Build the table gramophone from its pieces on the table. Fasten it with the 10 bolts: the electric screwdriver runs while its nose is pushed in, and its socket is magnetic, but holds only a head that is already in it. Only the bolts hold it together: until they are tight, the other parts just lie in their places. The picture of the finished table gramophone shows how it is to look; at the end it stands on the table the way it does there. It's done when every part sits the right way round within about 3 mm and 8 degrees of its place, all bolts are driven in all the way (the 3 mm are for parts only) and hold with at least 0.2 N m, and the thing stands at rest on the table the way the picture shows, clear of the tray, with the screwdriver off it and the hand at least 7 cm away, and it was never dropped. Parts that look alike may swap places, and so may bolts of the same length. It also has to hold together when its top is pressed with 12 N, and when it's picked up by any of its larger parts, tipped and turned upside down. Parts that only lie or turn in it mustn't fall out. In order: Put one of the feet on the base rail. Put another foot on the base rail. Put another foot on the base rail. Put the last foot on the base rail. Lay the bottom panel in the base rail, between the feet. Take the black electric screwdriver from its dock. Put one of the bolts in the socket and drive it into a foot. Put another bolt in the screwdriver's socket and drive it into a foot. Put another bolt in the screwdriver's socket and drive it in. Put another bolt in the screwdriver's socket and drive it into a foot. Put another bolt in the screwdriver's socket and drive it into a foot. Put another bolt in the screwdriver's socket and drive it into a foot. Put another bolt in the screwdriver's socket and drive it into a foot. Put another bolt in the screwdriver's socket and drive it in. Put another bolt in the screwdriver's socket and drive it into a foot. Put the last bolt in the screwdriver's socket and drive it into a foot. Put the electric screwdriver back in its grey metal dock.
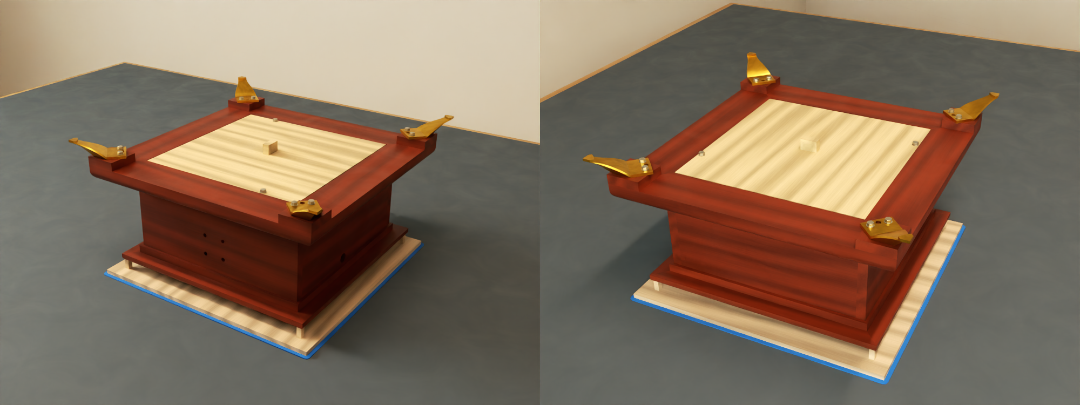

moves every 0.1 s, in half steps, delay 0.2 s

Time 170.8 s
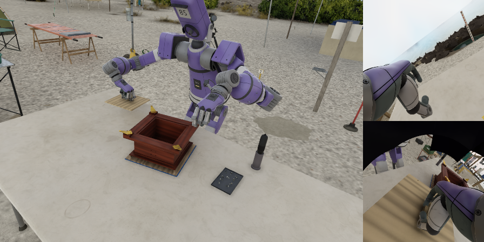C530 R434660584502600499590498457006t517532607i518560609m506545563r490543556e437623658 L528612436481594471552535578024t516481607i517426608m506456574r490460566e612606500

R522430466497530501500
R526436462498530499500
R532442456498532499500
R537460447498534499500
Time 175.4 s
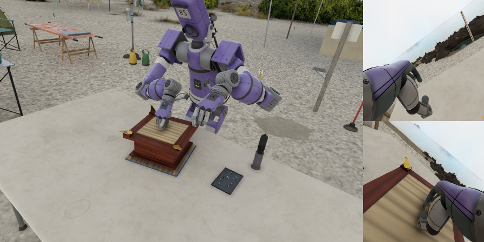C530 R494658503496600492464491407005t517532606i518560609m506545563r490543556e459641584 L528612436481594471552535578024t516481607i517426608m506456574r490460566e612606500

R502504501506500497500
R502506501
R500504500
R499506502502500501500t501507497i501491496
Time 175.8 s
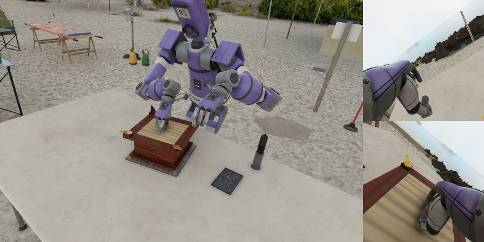C530 R494659503499600495463495407005t517533606i518560608m506545563r490543556e460641583 L528612436481594471552534578024t516481607i517426608m506456574r490460566e612606500

hold
Ri502491496
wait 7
Rt500504499i500495498
Rt500501500i500499500
Rt500499500i500501500
Rt500498500i500502500
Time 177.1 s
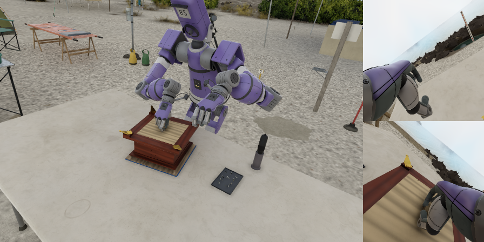C530 R494659503498600495463495407003t518534606i519559608m506545563r490543556e460641583 L529612436481594471552535578024t516481607i517426608m506456574r490460566e612606500

Rt500497500i500502500
Rt500496500i500503500
Rt500490502i499510500m500499504r500499503
Rt499489503i498511501m500498507r500498506
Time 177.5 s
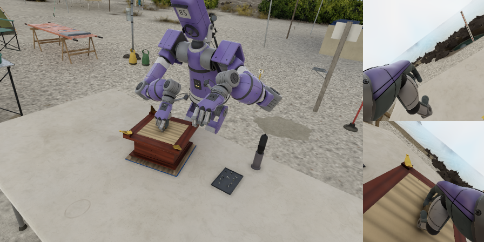C530 R494659503498600496463495407005t518532605i519561607m506545563r490543556e460641583 L528612436481594471552535578024t516481607i517426608m506456574r490460566e612606500

Rt499490502i498509500m500498507r500497507
Rt499492501i499501500m500500506r500499506
Rm500501504r500500504
Rm500501503
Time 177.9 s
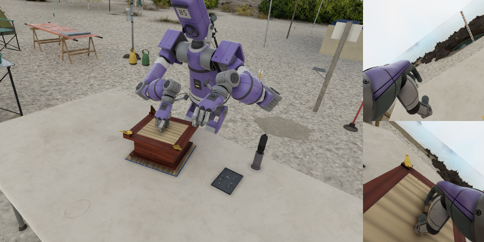C530 R494659503498600496463496407017t517525606i517571608m506543568r490541560e460641583 L528612436481594471552535578024t516481607i517426608m506456574r490460566e612606500

R499500502i500499500m500500502r500500502
R499488502t500498500e494490494
R500474500t500499500
R501464498t500504500
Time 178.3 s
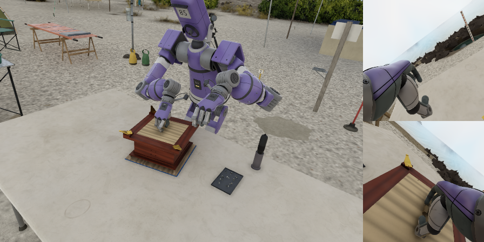C530 R494659503498600496463496407021t516520606i517570608m506544574r490541565e460641583 L528612436481594471552535578024t516481607i517426608m506456574r490460566e612606500

R501464498t500505500
R501474498e492480486
R500484500
hold
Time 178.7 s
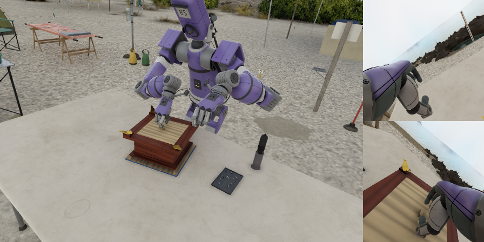C530 R494653503498600496463496407020t516521606i517570607m506543574r490541566e459638580 L528612436481594471552535578024t516481607i517426608m506456574r490460566e612606500

hold
hold
hold
hold
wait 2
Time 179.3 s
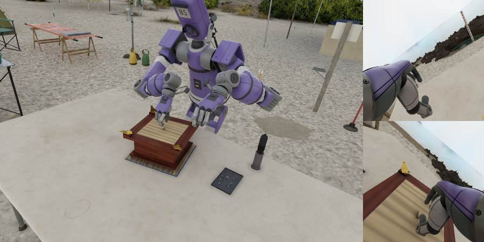C530 R494650503498600496463496407017t516524606i517570607m506543574r490541566e458636579 L528612436481594471552535578024t516481607i517426608m506456574r490460566e612605500

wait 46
Rt501500501i500501502m500500501
Rt501496508i499507510m499501509r500499504
Rt502483516i500520516m498512532r500499521
Rt499471516i502526514m498541547r498523548
Rt500471508i504525505m499554537r497559549
Rt498481501i504514500m500547517r498559530
Rt498491498i503507499m500526502r500538506
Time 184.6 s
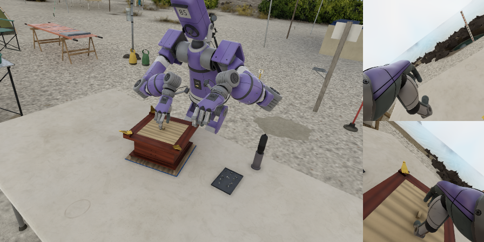C530 R494650503498600496463496407039t518513619i516585622m505548598r490538582e458636579 L528612436481594471552535578024t516481607i517426608m506456574r490460566e612605500

Rt498497499m500511500r500518498
hold
Rr500505499
hold
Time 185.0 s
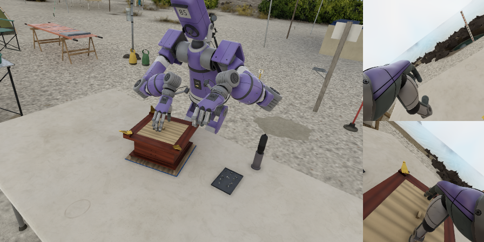C530 R494650503498600496463496407096t515488623i521606624m504605625r488602623e458636579 L528612436481594471552535578024t516481607i517426608m506456574r490460566e612605500

R500494500e493490496
R500478500e482474487
R498466499e478462483
R500466500e478460483
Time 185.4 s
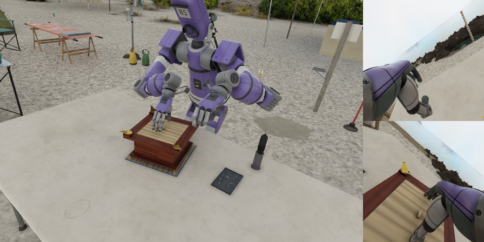C530 R494650503498600496463496407096t515488623i521606624m504606626r487607622e458635579 L528612436481594471552535578024t516481607i517426608m506456574r490460566e612605500

R500474500e480466486
R500488500
hold
hold
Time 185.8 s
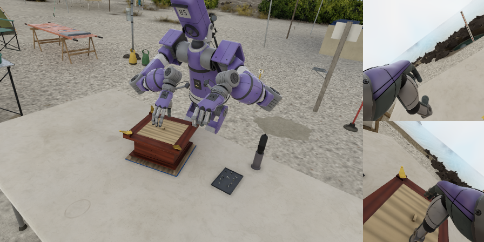C530 R494643503498600496463495407096t515488623i521606624m504606626r487607622e453627575 L528612436481594471552534578024t516481607i517426608m506456574r490460566e612606500

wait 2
B500501500
B499504500
B498508500
B497511500
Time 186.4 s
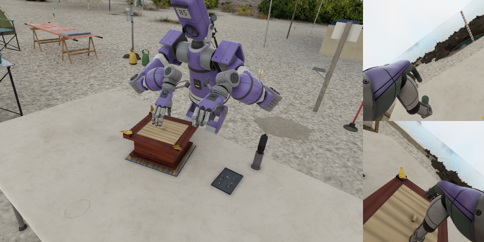C530 R494643503498600496463496407096t515488623i521606624m504606626r487607622e453627575 L528612436481594471552535578024t516481607i517426608m506456574r490460566e612606500

B496514500
B495518500
B494521500
B493524500
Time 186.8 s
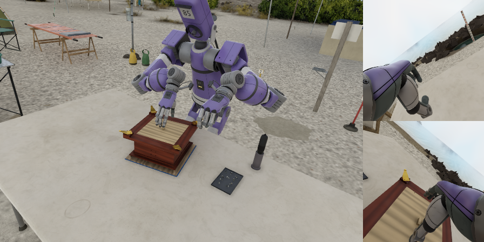C530 R500643501498600496463496407096t515488623i521606624m504606626r487607622e457627573 L534612434481594471552535578024t516481607i517426608m506456574r490460566e616606499

B492527501
B491529501
B491531500
B491533500
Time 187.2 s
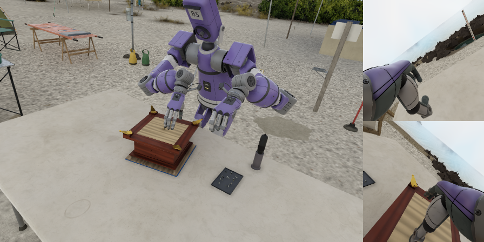C530 R510643497498600496463496407096t515488623i521606624m504606626r487607622e467627569 L545612429481594471552534578024t516481607i517426608m506456574r490460566e626606495

R500500500 B490534500
B490536500
B489538500
B489539501
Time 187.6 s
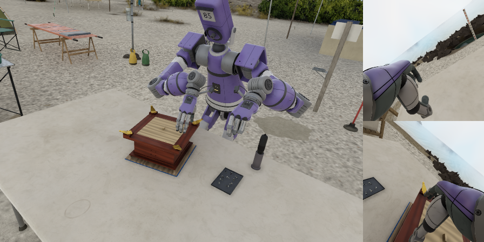C530 R524643491498600496463496407096t515488623i521606624m504606626r487607622e481627563 L559612424481594471552534578024t516481607i517426608m506456574r490460566e640606489

B489538501
B489539500
B489538500
B489538501
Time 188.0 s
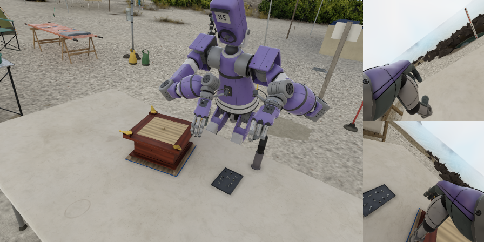C530 R541643485498600496464496407096t515488623i521606624m504606626r487607622e497627557 L576612417481594471552535578024t516481607i517426608m506456574r490460566e657606483

B490537501
B490536500
B490535500
B491532500
